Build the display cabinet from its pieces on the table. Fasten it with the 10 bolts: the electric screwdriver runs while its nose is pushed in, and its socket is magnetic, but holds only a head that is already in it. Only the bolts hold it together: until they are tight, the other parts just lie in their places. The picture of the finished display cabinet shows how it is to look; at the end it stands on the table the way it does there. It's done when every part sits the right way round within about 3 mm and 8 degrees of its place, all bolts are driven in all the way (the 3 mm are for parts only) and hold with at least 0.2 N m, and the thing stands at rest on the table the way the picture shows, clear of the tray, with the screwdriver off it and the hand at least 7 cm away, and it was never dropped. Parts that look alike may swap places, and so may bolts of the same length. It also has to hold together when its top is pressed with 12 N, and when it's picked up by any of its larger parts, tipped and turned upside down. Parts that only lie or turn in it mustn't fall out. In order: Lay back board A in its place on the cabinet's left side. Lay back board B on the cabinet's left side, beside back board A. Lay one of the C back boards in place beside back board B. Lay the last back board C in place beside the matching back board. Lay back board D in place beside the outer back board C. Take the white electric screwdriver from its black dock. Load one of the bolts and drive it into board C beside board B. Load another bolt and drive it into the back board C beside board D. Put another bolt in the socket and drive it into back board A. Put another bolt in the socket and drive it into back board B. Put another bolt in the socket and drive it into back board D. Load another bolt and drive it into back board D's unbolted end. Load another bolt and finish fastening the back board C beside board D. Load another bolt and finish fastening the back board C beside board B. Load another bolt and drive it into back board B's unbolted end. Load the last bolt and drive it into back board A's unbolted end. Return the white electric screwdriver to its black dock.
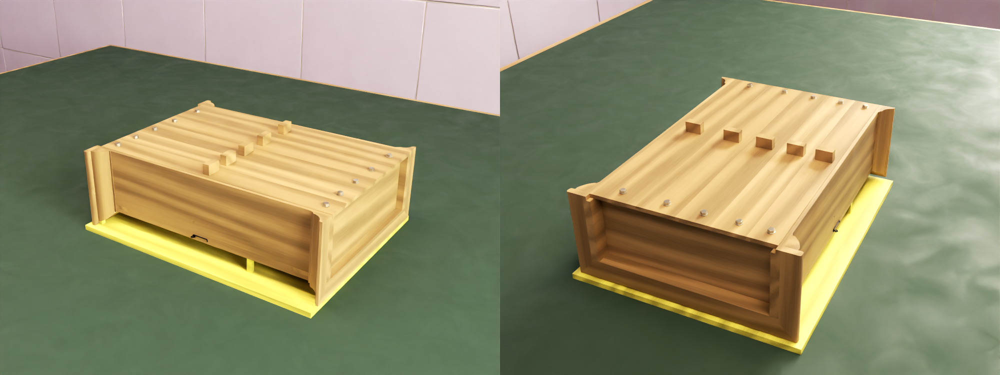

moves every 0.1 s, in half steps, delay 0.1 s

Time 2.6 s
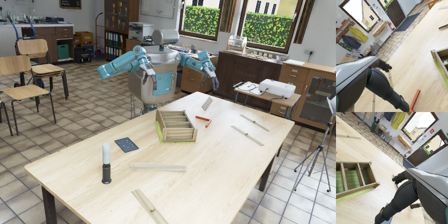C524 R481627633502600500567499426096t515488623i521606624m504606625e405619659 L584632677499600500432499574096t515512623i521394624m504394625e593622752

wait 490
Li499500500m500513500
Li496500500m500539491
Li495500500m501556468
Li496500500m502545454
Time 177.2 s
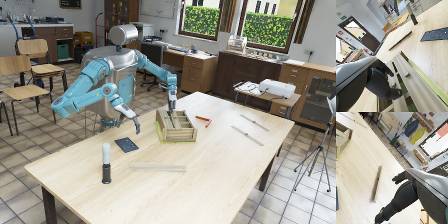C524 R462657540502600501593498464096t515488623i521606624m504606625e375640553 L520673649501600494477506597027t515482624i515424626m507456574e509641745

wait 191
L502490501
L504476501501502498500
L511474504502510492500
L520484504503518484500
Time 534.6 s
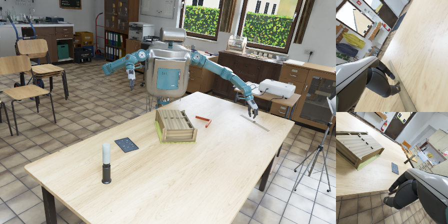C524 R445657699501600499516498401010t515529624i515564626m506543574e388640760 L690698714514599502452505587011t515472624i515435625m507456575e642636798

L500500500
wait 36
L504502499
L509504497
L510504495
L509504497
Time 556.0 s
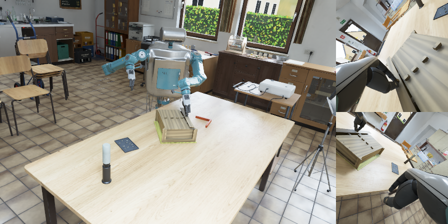C524 R445657699501600499516498401010t515529624i515564626m506543574e388640760 L548678648514599497480506598000t515461624i516443625m507455563e574636737

L501508504498498499500
hold
L499502502
hold
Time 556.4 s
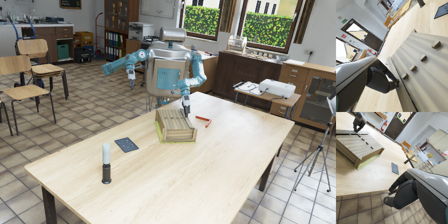C524 R445657699501600499516498401010t515529624i515564626m506543574e388640760 L548679649514599496479507597000t515461624i516443625m507455563e574637737

L500500500
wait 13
Lt501492497
hold
hold
hold
hold
hold
hold
hold
hold
hold
L500502500
L500506500500498500500
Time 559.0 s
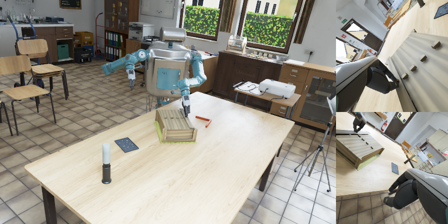C524 R445657699501600499516498401010t515529624i515564626m506543574e388640760 L548679649515599496479507597000t515461624i516443625m507455563e574637737

L500508500
L498508499
L498506499
L498504499
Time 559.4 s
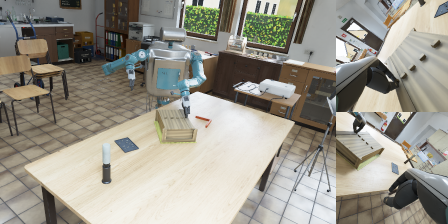C524 R445657699501600499516499401010t515529624i515564626m506543574e388640760 L548681649515599496478507597000t515461624i516443625m507455563e574637737

L500504500
hold
Lt501491497
L504512501
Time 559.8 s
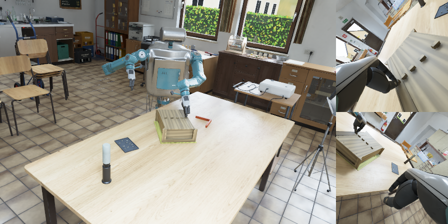C524 R445657699501600498516498401010t515529624i515564626m506544574e388640761 L548680649515599495478508597000t516457622i517447624m507454564e574637737

Lt500495499i501505498
L506514502
L506516502
L506516502
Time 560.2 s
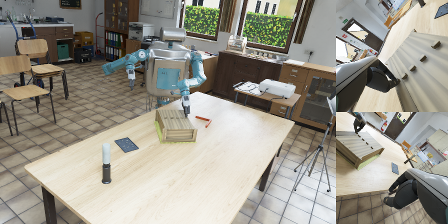C524 R445657699501600499516498401010t515529624i515564626m506544575e388640760 L548680649515599495478508597000t515455622i517446624m507454564e574637737

hold
L502518501
hold
hold
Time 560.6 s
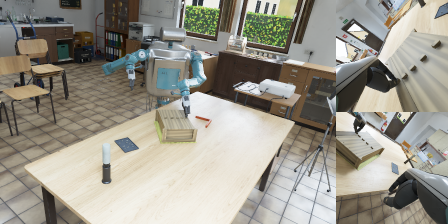C524 R445657699501600499516498401010t515529624i515564626m506544575e388640760 L548680649515599495478508597000t515455622i517446624m507454564e574637737

hold
hold
hold
hold
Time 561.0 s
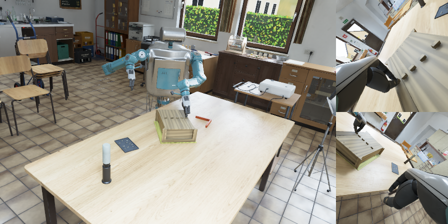C524 R445657699501600499516498401010t515529624i515564626m506544575e388640760 L548680649515599495478508597000t514455622i517446624m507454564e574637737

hold
hold
hold
hold
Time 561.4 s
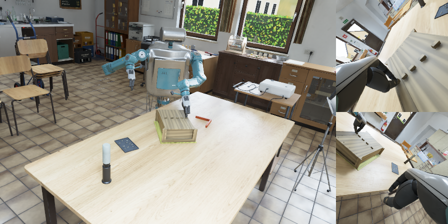C524 R445657699501600499516498401010t515529624i515564626m506544575e388640760 L548680649515599495478508597000t514455622i517446624m507454564e574637737

hold
hold
hold
hold
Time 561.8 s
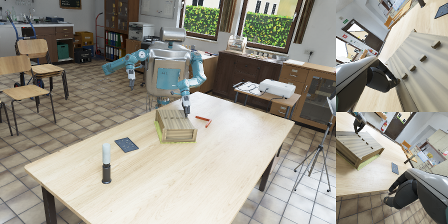C524 R445657699501600499516498401010t515529624i515564626m506544575e388640760 L548680649514599495478508597000t514455622i517446624m507454564e574638737

hold
hold
hold
hold
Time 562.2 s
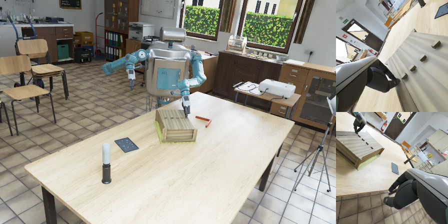C524 R445657699501600499516498401010t515529624i515564626m506544575e388640760 L548680649515599495478508597000t514455622i517446624m507454564e574637737

hold
hold
hold
hold
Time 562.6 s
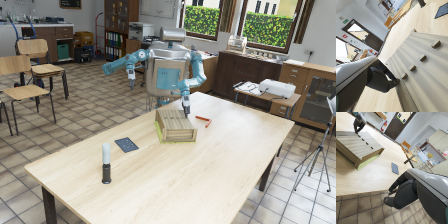C524 R445657699501600498516498401010t515529624i515564626m506544575e388640760 L548680649514599495478508597000t514455622i517446624m507454564e574637737

hold
hold
hold
hold
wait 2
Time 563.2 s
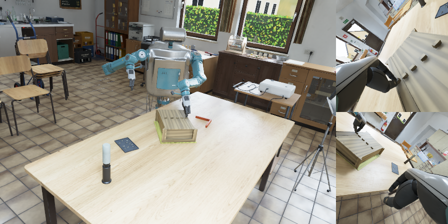C524 R445657699501600499516498401010t515529624i515564626m506544575e388640760 L549680649515599495478508597000t514456622i517446624m507454564e574637737

hold
hold
hold
hold
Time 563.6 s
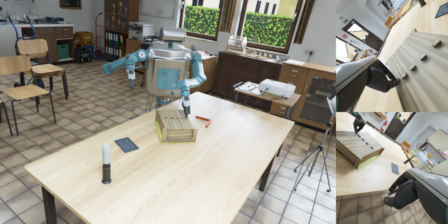C524 R445657699501600499516498401010t515529624i515564626m506544574e388640760 L549680649515599495478508597000t514455622i517447624m507455563e574637737

hold
hold
hold
hold
hold
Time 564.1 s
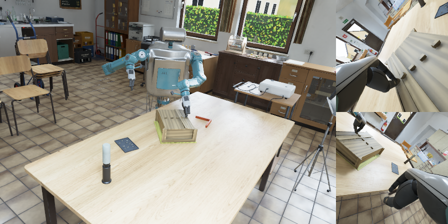C524 R445657699501600499516498401010t515529624i515564626m506544574e388640760 L549680649515599495478508597000t514456622i517448624m507455563e574637737

hold
hold
hold
hold
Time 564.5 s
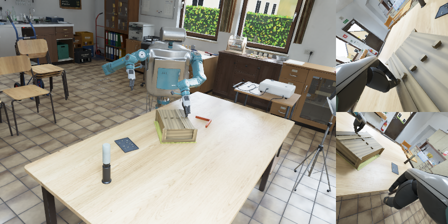C524 R445657699501600499516498401010t515529624i515564626m506544574e388640760 L548680649515599495478508597000t514456622i517448624m507455563e574637737

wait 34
L501516503
L501506503
L499494502
L500482500
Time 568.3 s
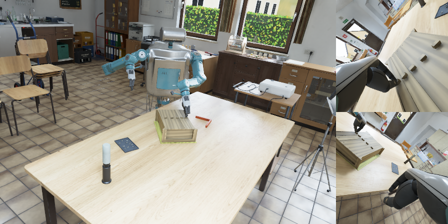C524 R445657699501600499516499401010t515529624i515564626m506544574e388640760 L548680649515599496478508597000t514455622i517447624m507455563e574637737

L500470500e506482494
L500470500
L500502500
hold
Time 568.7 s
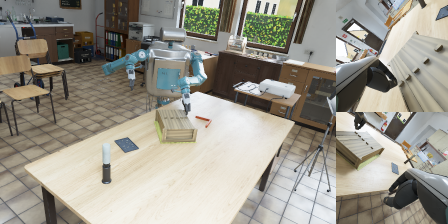C524 R445657699501600499516498401010t515529624i515564626m506544574e388640760 L548675649515599496478507597000t514456622i517448624m507455563e575635736

hold
hold
hold
hold
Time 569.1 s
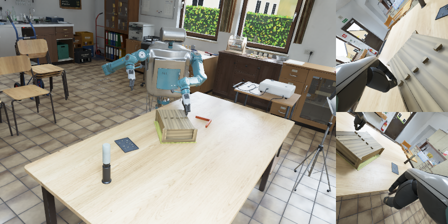C524 R445657699501600499516498401010t515529624i515564626m506544574e388640760 L548677649515599496478507597000t514456622i517448624m507455563e575635737

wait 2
L500498500
L502488501498500499500
L504476499
L504480499
L500492500
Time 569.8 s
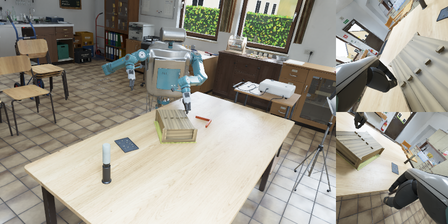C524 R445657699501600499516498401010t515529624i515564626m506544574e388640760 L549673649515599495478508597000t514456622i517448624m507455563e576634736

hold
hold
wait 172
L497506497500502500500t501499500i500502500m500501502
L491512495t501505501i499497501m499502507
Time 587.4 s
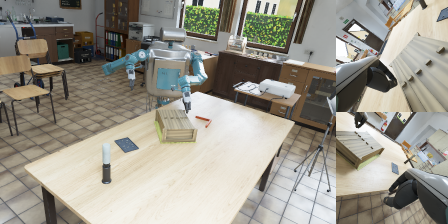C524 R445657699501600499516498401010t515529624i515564626m506544574e388640760 L548673648515599495479508597000t514456623i517448624m507455564e575634736

L485518495502502501500t501508502i499495502m499500508
L482518496502504501500i499495501m500500506
L487514496502504501500m500500505e490492497
L492510498
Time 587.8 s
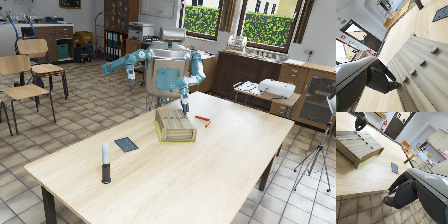C524 R445657699501600499516499401010t515529624i515564626m506544574e388640760 L545677648514599496481507598000t515463624i516443625m506456572e572634736

hold
hold
L500500500
hold
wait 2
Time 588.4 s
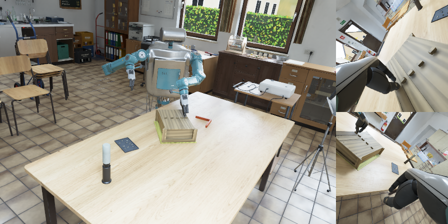C524 R445657699501600499516498401010t515529624i515564626m506544574e388640760 L545678647514599496481507598000t515464625i516442625m506456574e572633736

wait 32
Lt500499500i500499500
L500502500502492501500i500501500e492488498
L500504500502486501500
L498504499502490501500e489484496
L500506500500496500500
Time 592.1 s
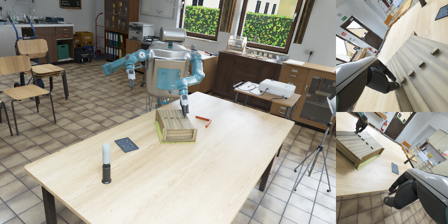C524 R445657699501600499516499401010t515529624i515564626m506544574e388641760 L545678648514599498474505597000t515463625i516443625m506456574e569631735

L500506500
L497508501e500494500
L497506501
L500504500
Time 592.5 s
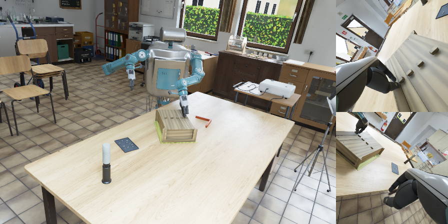C524 R445657699501600499516498401010t515529624i515564626m506544574e388640760 L545680648514599498474506596000t515463625i516443625m506456574e569630735

L500506500t500501500e503496499
L500506500
L503504499
L502506501e501494498
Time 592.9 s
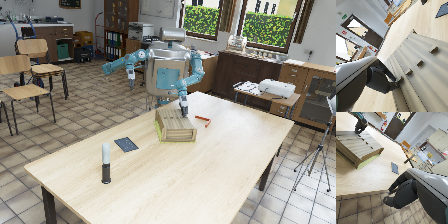C524 R445657699501600499516499401010t515529624i515564626m506544574e388640760 L545681648514599498474506596000t515464625i516443625m506456574e570630735

hold
hold
hold
hold
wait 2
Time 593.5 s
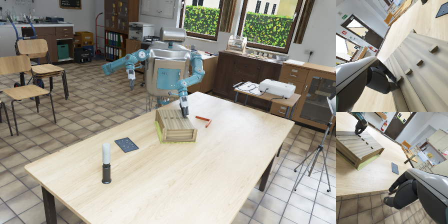C524 R445657699501600499516498401010t515529624i515564626m506544574e388640760 L545681648514599498474506596000t515464625i516443625m506456574e570629735

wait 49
L501500498
hold
L501498498e503490499
L500498500
hold
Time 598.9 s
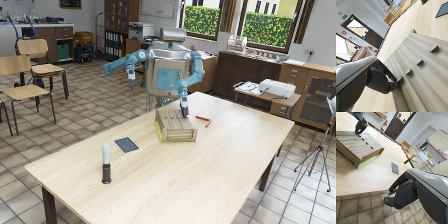C524 R445657699501600499516499401010t515529624i515564626m506544575e388640760 L545681647514599498474506596000t515464625i516443625m506456574e570627734

L502500501
hold
L503500499
hold
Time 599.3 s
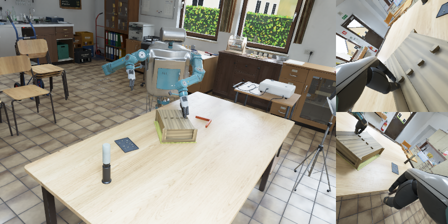C524 R445657699501600499516498401010t515529624i515564626m506544574e388640760 L546681647514599498474506596000t515464625i516443625m506456574e570627734

hold
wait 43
L498500499
L496500501
L496496501
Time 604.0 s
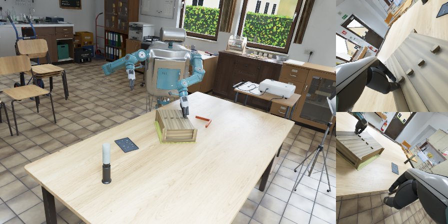C524 R445657699501600499516498401010t515529624i515564626m506544574e388640760 L545681647514599498474506596000t515464625i516443625m506456574e570627734

L496490501
L494484498
L492482498
L486486498
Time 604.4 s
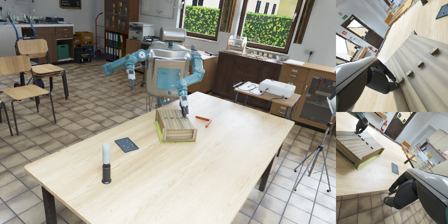C524 R445657699501600499516498401010t515529624i515564626m506544574e388640760 L544679647514599498474506596000t515464625i516443625m506456574e569626734

L477492499
L472498497
L468502494
L477506493
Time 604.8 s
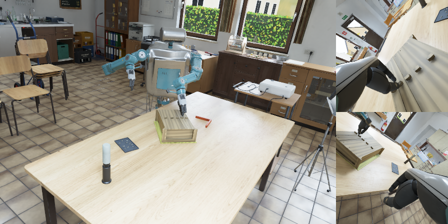C524 R445657699501600499516499401010t515529624i515564626m506544574e388640760 L539677646514599498474506596000t515464625i516443625m506456574e561625734

L491510495
L501514498
L503514499
L500510500
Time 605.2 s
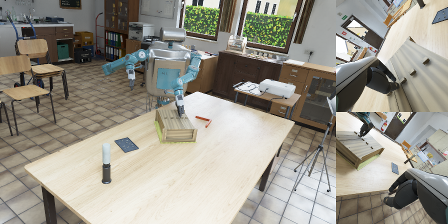C524 R445657699501600499516498401010t515529624i515564626m506544574e388640760 L537680646514599498474506596000t515464625i516443625m506456574e558625735

L500506500
L502504501
hold
hold
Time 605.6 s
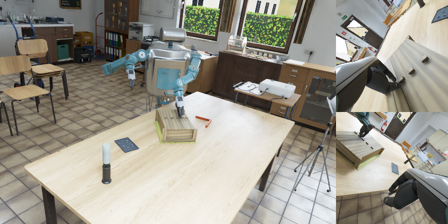C524 R445657699501600499516498401010t515529624i515564626m506544574e388640760 L537681646514599498474506596000t515464625i516443625m506456574e558626735

hold
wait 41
L501502498
L503502499
L502500501
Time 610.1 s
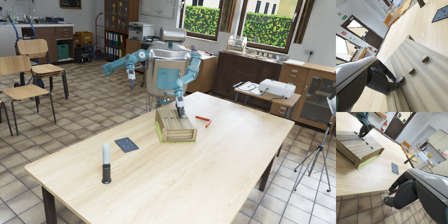C524 R445657699501600499516498401010t515529624i515564626m506544574e388640760 L538681645514599498474506596000t515464625i516443625m506456574e557626735

L503500503
hold
hold
L502502501
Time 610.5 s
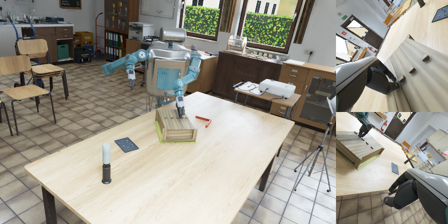C524 R445657699501600499516498401010t515529624i515564626m506544574e388640760 L538681646514599498474506596000t515464625i516443625m506456574e559626735

hold
hold
hold
L496498499
L494498498
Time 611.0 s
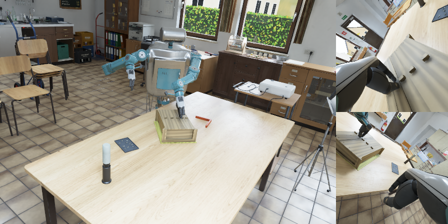C524 R445657699501600499516498401010t515529624i515564626m506544574e388640760 L538681646514599498474506596000t515464625i516443625m506456574e559626735

L496498499
hold
hold
hold
hold
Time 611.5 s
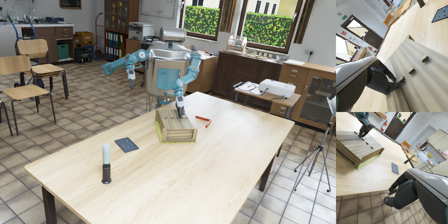C524 R445657699501600499516498401010t515529624i515564626m506544574e388640760 L538681646514599498474506596000t515464625i516443625m506456574e558626735

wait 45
L502500501
L504502501
hold
L502502501
L502500501
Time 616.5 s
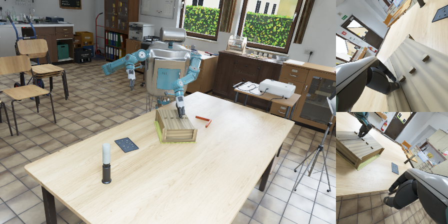C524 R445657699501600499516498401010t515529624i515564626m506544574e388640760 L538681646514599498474506596000t515464625i516443625m506456574e559626735

hold
L502500501
hold
hold
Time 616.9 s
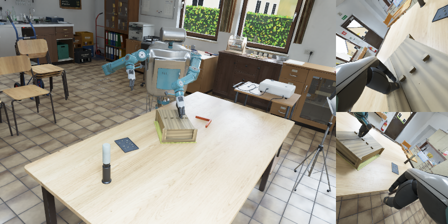C524 R445657699501600499516498401010t515529624i515564626m506544574e388640760 L539681646514599498474506596000t515464625i516443625m506456574e560626735

Lt500499500
hold
hold
hold
hold
hold
hold
hold
hold
Lt499499499
hold
hold
hold
hold
hold
hold
Lt500500501
hold
hold
Lt501500500
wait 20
L498500499
